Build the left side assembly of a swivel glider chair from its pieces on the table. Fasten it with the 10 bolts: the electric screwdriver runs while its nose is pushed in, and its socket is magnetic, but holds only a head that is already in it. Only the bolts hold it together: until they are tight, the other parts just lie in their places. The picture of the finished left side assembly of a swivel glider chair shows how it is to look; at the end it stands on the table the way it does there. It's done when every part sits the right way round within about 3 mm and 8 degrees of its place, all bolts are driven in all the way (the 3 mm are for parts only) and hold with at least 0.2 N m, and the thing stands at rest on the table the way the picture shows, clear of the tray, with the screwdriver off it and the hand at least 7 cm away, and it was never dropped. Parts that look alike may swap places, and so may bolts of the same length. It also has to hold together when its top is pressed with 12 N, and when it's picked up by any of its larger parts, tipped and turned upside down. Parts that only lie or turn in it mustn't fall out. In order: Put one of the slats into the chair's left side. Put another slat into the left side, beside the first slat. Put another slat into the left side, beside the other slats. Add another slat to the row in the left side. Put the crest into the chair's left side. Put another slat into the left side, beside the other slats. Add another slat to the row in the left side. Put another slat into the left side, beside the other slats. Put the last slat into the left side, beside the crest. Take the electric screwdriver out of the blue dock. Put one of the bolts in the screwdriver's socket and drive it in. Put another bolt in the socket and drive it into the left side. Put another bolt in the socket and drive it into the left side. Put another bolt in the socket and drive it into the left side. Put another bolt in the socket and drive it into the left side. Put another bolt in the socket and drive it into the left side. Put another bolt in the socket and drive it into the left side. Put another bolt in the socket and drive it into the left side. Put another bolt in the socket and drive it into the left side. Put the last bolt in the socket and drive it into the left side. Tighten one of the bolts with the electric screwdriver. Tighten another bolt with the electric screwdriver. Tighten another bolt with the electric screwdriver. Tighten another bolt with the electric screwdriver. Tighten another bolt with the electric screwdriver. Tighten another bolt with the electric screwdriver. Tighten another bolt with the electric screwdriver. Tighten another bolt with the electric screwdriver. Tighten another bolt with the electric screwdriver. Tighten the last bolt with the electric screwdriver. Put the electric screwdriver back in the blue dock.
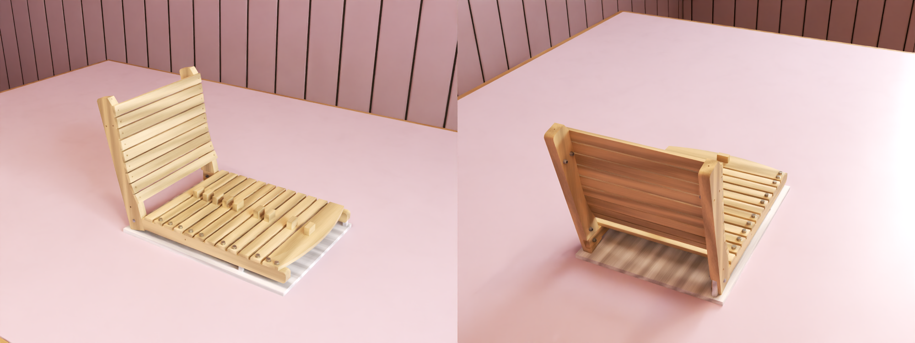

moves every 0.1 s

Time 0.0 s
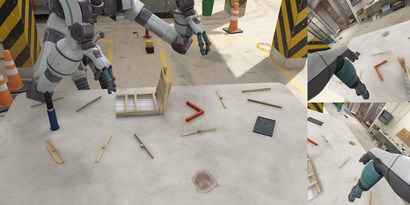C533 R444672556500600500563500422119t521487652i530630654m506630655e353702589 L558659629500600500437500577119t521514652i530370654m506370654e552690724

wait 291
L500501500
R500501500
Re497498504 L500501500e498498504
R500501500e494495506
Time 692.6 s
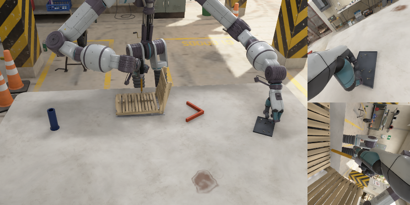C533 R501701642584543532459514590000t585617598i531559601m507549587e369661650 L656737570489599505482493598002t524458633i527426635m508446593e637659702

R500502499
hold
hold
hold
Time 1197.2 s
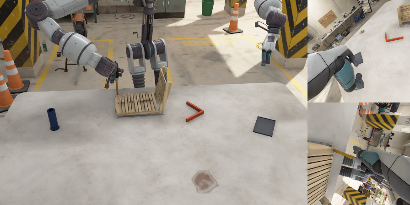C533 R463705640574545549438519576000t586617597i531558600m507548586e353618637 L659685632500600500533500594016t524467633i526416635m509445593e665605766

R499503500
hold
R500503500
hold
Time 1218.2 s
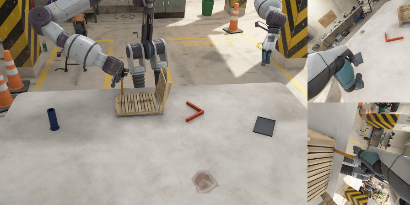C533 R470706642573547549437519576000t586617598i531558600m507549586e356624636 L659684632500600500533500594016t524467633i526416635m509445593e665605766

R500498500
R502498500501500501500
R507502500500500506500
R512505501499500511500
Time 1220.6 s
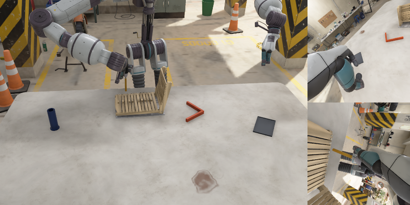C533 R477699642574546549438519576000t586617597i531558600m507549586e358626634 L658684632500600500533500594016t524467633i526416635m509445593e665605766

R507505501
R506506501
R503505501
R501503500
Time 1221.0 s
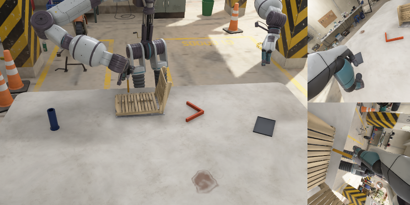C533 R479702643575545549438520576000t586617597i531558600m507549586e360629634 L659684632500600500533500594016t524467633i526416635m509445593e665605766

R500502500
hold
hold
R500500499
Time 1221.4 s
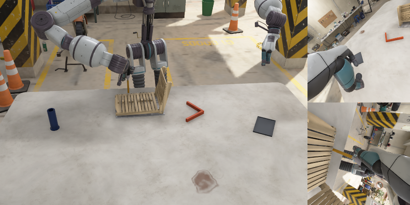C533 R479702643575545549438520576000t586617597i531558600m507549586e360629634 L659684632500600500533500594016t524467633i526416635m509445593e665605766

hold
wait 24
R500501501
R500503501
R500503501
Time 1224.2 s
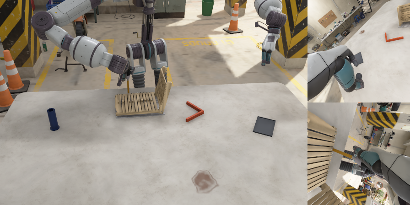C533 R479703643575545549438520576000t586617597i531558600m507549586e360630634 L659684632500600500533500594016t524467633i526416635m509445593e665605766

R501502500
hold
R500501500
R499501500
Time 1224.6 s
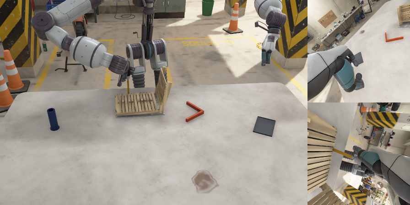C533 R479704643575545549438520576000t586617597i531558600m507549586e360630634 L659684632500600500533500594016t524467633i526416635m509445593e665605766

hold
R499501499
R500502500
R500502500
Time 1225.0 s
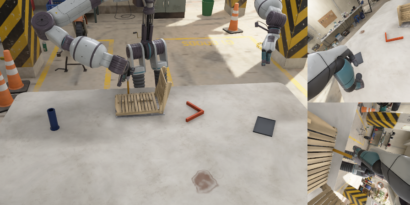C533 R479704643574545549438520576000t586617597i531558600m507549586e360630634 L659685632500600500533500594016t524467633i526416635m509445593e665605766

R499502500
R499502499
R500503500
R500504500
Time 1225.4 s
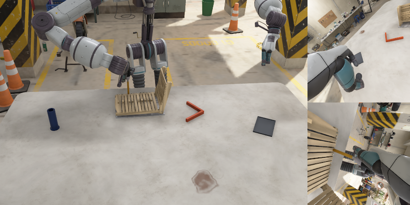C533 R479705643574545549438520576000t586617597i531558600m507549586e360631634 L659684632500600500533500594016t524467633i526416635m509445593e665605766

R499505500
hold
R499503500
hold
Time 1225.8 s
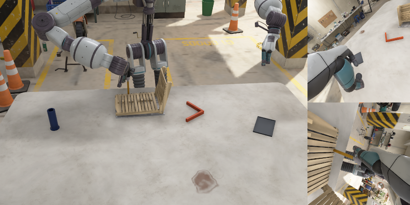C533 R479705643574546549438520576000t586617597i531558600m507549586e360631634 L659685632500600500533500594016t524467633i526416635m509445593e665605766

hold
hold
hold
R499503499
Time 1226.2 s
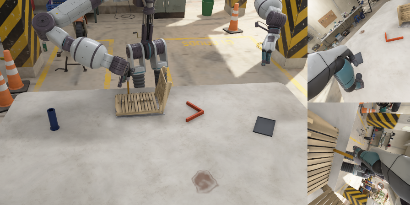C533 R479705643574546549437520575000t586617598i531558601m506549586e361631634 L659685632500600500533500594016t524467633i526416635m509445593e665605766

hold
hold
hold
R499502500
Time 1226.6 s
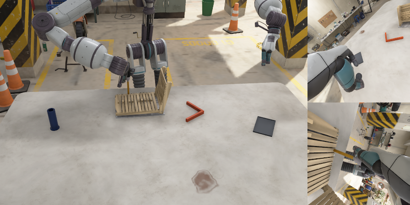C533 R479706643574546549438520576000t586617598i531558601m506549586e360631634 L659685632500600500533500594016t524467633i526416635m509445593e665605766

hold
hold
hold
hold
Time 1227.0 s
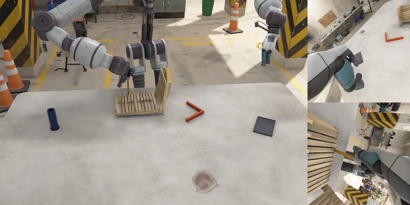C533 R479706643574546549438520576000t586617598i531558601m506549586e360631634 L659685632500600500533500594016t524467633i526416635m509445593e665605766

hold
hold
hold
hold
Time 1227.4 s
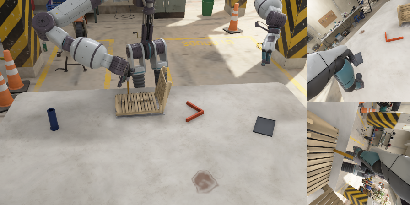C533 R479706643574546549438520576000t586617598i531558601m506549586e360631634 L659685632500600500533500594016t524467633i526416635m509445593e665605766

hold
hold
hold
hold
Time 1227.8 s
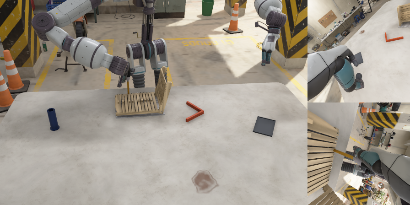C533 R479706643574546549438520576000t586617598i531558601m506549586e360631634 L659684632500600500533500594016t524467633i526416635m509445593e665605766

hold
hold
hold
hold
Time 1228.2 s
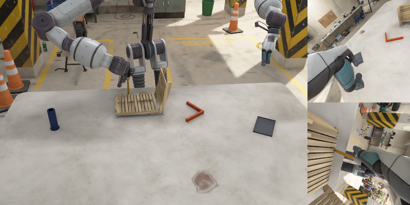C533 R479706643574546549438520576000t586617598i531558601m506549586e360631634 L659684632500600500533500594016t524467633i526416635m509445593e665605766

hold
hold
hold
R499500500
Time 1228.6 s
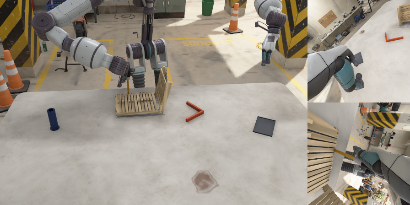C533 R479706643574546549438520576000t586617598i531558601m506549586e360631634 L659684632500600500533500594016t524467633i526416635m509445593e665605766

R500498501501500500500
R504499501501500503500
R509502501500500508500
R513505501499500512500
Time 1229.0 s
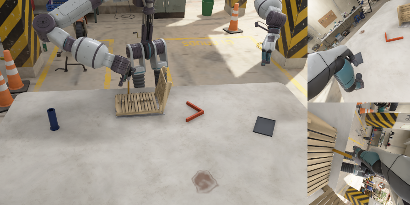C533 R481705643571550549437517575000t586616598i531558601m507549586e362633633 L658684632500600500533500594016t524467633i526416635m509445593e665605766

R516507501498501515500
R517509502498501517500
R517511503498500517500
R516512503498500517500
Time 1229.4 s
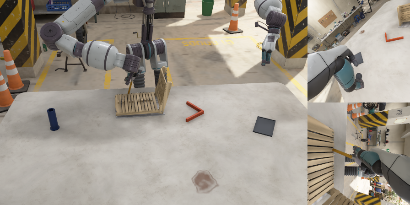C533 R487710644558567547435504576000t586617597i531558601m507549587e372644628 L659684632500600500533500594016t524467633i526416635m509445593e665605766

R514512502498500516500
R510506501499500511500
R505498500
R503492500
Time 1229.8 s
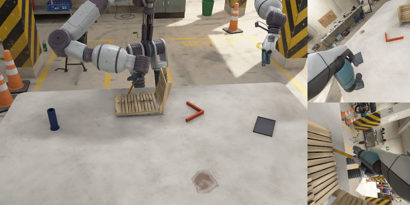C533 R491713644546576546435494576000t586617597i531558601m507549587e381650624 L659685632500600500533500594016t524467633i526416635m509445593e665605766

R503488501500500499500
R500486501501500496500
R496486499501500493500
R491486499501500489500
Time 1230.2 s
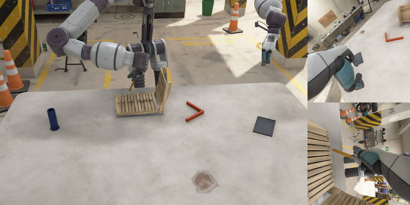C533 R491707644551573546435497576000t586617597i531558601m507549587e378647624 L659684632500600500533500594016t524467633i526416635m509445593e665605766

R487486498501500485500
R484486498502500483500
R483487498502500482500
R484490498502500483500
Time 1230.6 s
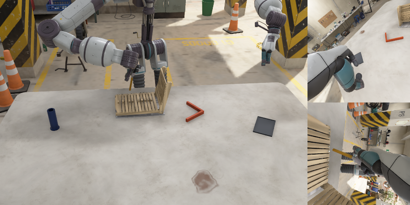C533 R486701644567557548436512576000t586617597i531558601m507549587e366637630 L658684632500600500533500594016t524467633i526416635m509445593e665605766

R486492499502500485500
R494499499501500490500
R501506499
R503508500
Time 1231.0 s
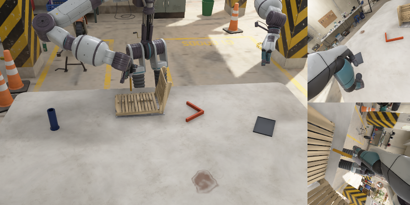C533 R483700643575545549438520576000t586617597i531558601m507549587e362632633 L658684632500600500533500594016t524467633i526416635m509445593e665605766

R501506500
R500504500
R500502501
hold
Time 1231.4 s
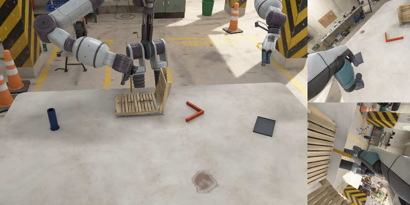C533 R484702643575545549438520576000t586617597i531558601m507549587e362634633 L659684632500600500533500594016t524467633i526416635m509445593e665605766

R500500500
hold
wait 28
R500500500
R500502501
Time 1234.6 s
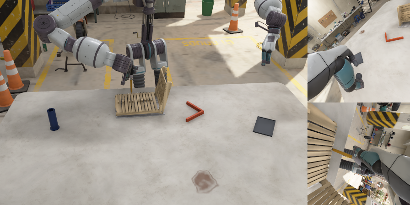C533 R484702643575545549438520576000t586617597i531558601m507549587e362634633 L659684632500600500533500594016t524467633i526416635m509445593e665605766

R500503501
R500502500
R500501500
R500501501
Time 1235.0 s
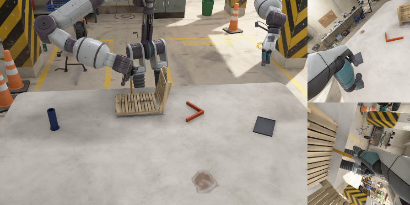C533 R484703644575545549438520576000t586617597i531558601m507549587e362634633 L659684632500600500533500594016t524467633i526416635m509445593e665605766

R499501501
R499501500
hold
hold
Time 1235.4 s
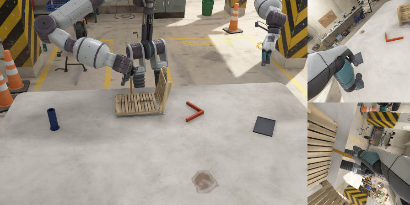C533 R484703644574546549438520576000t586617597i531558601m507549586e362634633 L659685632500600500533500594016t524467633i526416635m509445593e665605766

R500502500
R500503499
R499504499
R499504499
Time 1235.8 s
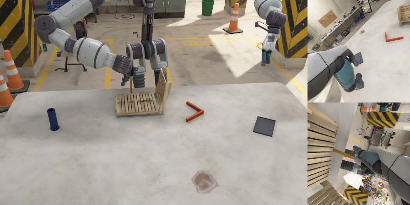C533 R483704644574546549438520576000t586617597i531558601m507549586e363635633 L659685632500600500533500594016t524467633i526416635m509445593e665605766

R499504499
R499505499
R499505499
hold
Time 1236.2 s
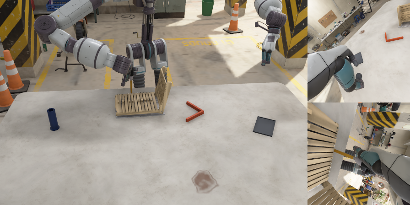C533 R484705644574547549438520576000t585617598i531557601m506548586e363635633 L659685633500600500533500594016t524467633i526416635m509445593e665605766

hold
hold
R499505498
hold
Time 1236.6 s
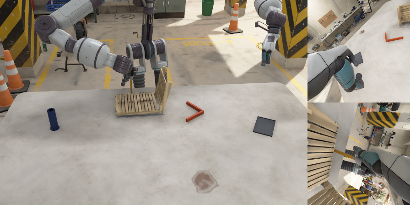C533 R484705644574547549438520576000t585617598i531557601m506548586e363635633 L659685633500600500533500594016t524467633i526416635m509445593e665605766

R499505499m501502494
hold
R498505499
R499504499
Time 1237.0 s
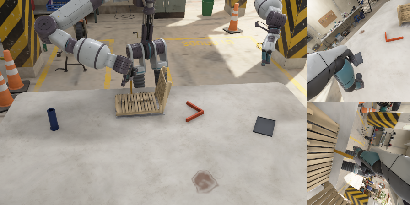C533 R483705644574547549437520575000t586617598i531557601m506548586e363635633 L659685632500600500533500594016t524467633i526416635m509445593e665605766

hold
hold
hold
hold
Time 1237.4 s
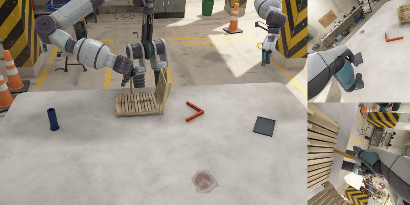C533 R484705644574547549437520575000t586617598i531557601m506548586e363635633 L659685632500600500533500594016t524467633i526416635m509445593e665605766

hold
hold
hold
hold
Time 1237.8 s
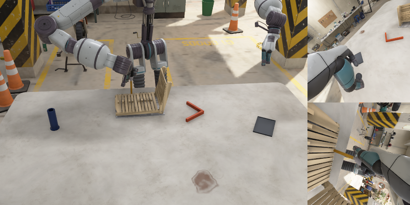C533 R484706644574547549437520575000t586617598i531557601m506548586e363635633 L659684632500600500533500594016t524467633i526416635m509445593e665605766

hold
hold
hold
hold
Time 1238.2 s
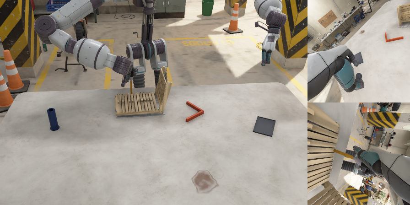C533 R484706643574547549438520575000t586617598i531557601m506548586e363635633 L659684632500600500533500594016t524467633i526416635m509445593e665605766

hold
hold
Ri500499494
hold
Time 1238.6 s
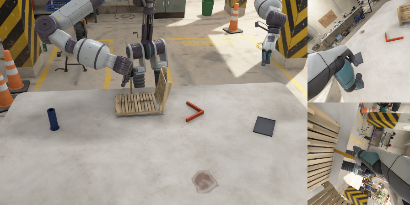C533 R484706643574546549437520575000t586617598i531557600m507549586e363636633 L659684632500600500533500594016t524467633i526416635m509445593e665605766

hold
hold
hold
hold
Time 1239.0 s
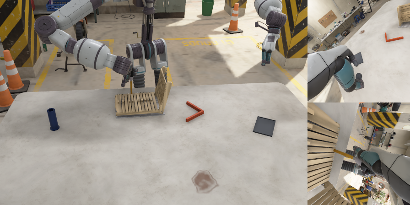C533 R484706643574547549437520575000t586617598i531557600m507549586e363635633 L659684632500600500533500594016t524467633i526416635m509445593e665605766

hold
hold
hold
hold
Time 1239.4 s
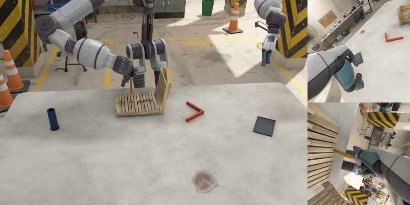C533 R484706643574547549438520575000t586617598i531557600m506549586e363635633 L659684632500600500533500594016t524467633i526416635m509445593e665605766

hold
hold
R499501500
R500498500
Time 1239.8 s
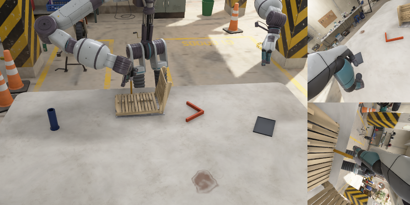C533 R483705643574546549438520575000t586617598i531557600m507549586e363635633 L659684632500600500533500594016t524467633i526416635m509445593e665605766

R500496499
hold
hold
R499501501
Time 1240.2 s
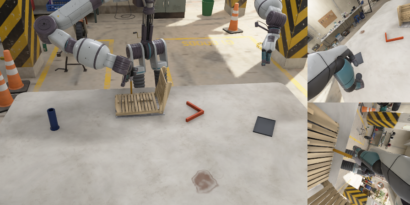C533 R484704643574545549438520576000t586617597i531557600m507549586e363635633 L659684632500600500533500594016t524467633i526416635m509445593e665605766

R499502501
R500503501
R500503500
hold
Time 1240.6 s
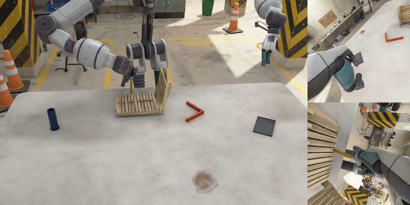C533 R484705643574546549438520576000t586617597i531557600m507549586e363635633 L659684632500600500533500594016t524467633i526416635m509445593e665605766

hold
hold
R500502500
hold
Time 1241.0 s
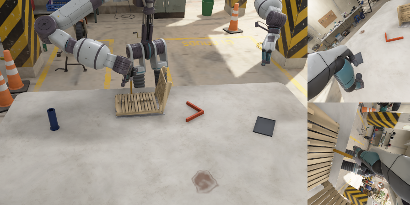C533 R484705643574546549438520575000t586616598i531557600m507549586e363635633 L659684632500600500533500594016t524467633i526416635m509445593e665605766

hold
R499502500
hold
hold
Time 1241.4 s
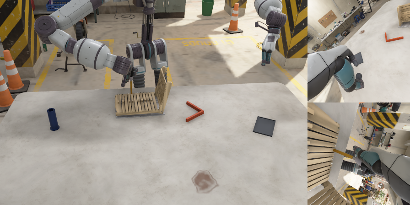C533 R483705643574546549437520575000t586617598i531557600m507549586e363635633 L659684632500600500533500594016t524467633i526416635m509445593e665605766

hold
hold
hold
hold
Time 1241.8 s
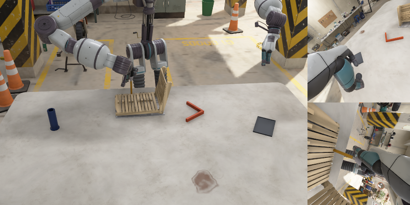C533 R484705643574546549438520575000t586617598i531557600m507549586e363635633 L659684632500600500533500594016t524467633i526416635m509445593e665605766

hold
hold
hold
hold
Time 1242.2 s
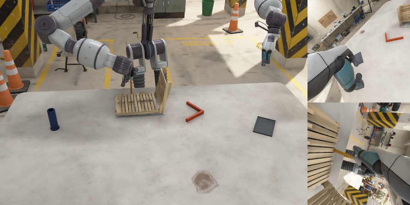C533 R483705643574546549438520575000t586617598i531557600m507549586e363635633 L659684632500600500533500594016t524467633i526416635m509445593e665605766

hold
hold
hold
hold
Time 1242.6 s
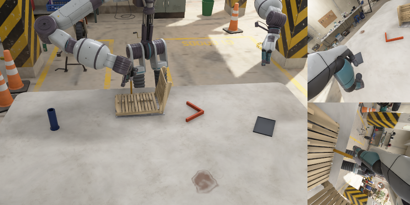C533 R483705643574546549438520575000t586617598i531557600m507549586e363635633 L659684632500600500533500594016t524467633i526416635m509445593e665605766

hold
hold
hold
hold
